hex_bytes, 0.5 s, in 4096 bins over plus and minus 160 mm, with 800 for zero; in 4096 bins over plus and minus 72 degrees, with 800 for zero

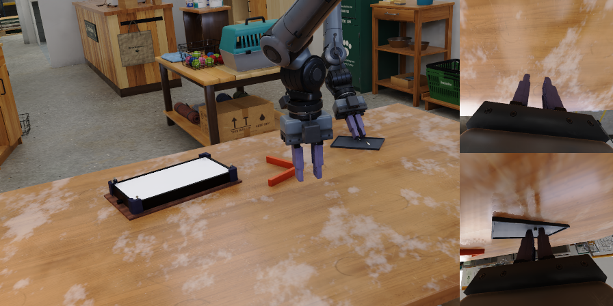R 352 560 1582, 14 70 -70, 98 -1 20, 12. L 120 431 1010, 0 100 -1, 99 0 15, 28. Base. Camera 583, -3 35 94, 100 10 0

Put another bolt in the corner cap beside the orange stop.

80680E80E800800800CA7800800800800800800B4B800800800
